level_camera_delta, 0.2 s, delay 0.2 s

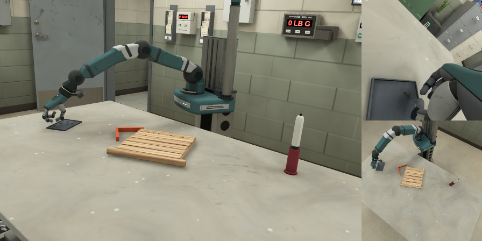R -570 481 1430, -3 100 6, -83 0 -56, 3, tips 18 34 106, 18 60 108, 6 43 74. Base. Camera 501, 2 29 96, 100 -6 0

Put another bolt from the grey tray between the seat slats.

R500500500500500500497t502518490i503482490m500500496 B500500500
